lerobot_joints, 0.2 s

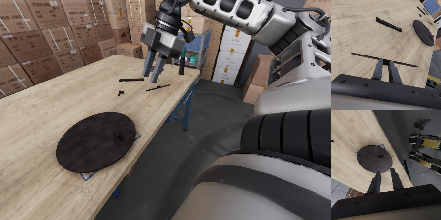R joints 140 76 -116 112 -60 87 127, 383 -289 294, 17 35 -92, -98 3 -17, 27. L joints 95 81 -121 65 -22 64 -75, 452 483 87, 43 -64 -64, -61 -73 31, 17. Torso joints 339. Base. Head -46 40. Camera 99 -61 462, 53 -55 -64, -72 -70 0
{"right_j1.pos": 140.2, "right_j2.pos": 76.0, "right_j3.pos": -116.0, "right_j4.pos": 111.7, "right_j5.pos": -60.3, "right_j6.pos": 86.5, "right_j7.pos": 127.2, "right_grip.pos": 25, "left_j1.pos": 95.2, "left_j2.pos": 81.0, "left_j3.pos": -120.7, "left_j4.pos": 65.4, "left_j5.pos": -22.3, "left_j6.pos": 63.9, "left_j7.pos": -74.8, "left_grip.pos": 15, "t1.pos": 338.8, "forward.pos": 0.0, "left.pos": 0.0, "turn_left.pos": 0.0, "pan.pos": -45.9, "tilt.pos": 39.9}

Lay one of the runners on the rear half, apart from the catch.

{"right_j1.pos": 140.2, "right_j2.pos": 76.0, "right_j3.pos": -116.0, "right_j4.pos": 111.7, "right_j5.pos": -60.3, "right_j6.pos": 86.5, "right_j7.pos": 127.2, "right_grip.pos": 25, "left_j1.pos": 98.1, "left_j2.pos": 81.7, "left_j3.pos": -120.3, "left_j4.pos": 72.6, "left_j5.pos": -26.6, "left_j6.pos": 60.8, "left_j7.pos": -59.0, "left_grip.pos": 8, "t1.pos": 338.8, "forward.pos": 0.0, "left.pos": 0.0, "turn_left.pos": 0.0, "pan.pos": -45.8, "tilt.pos": 39.9}
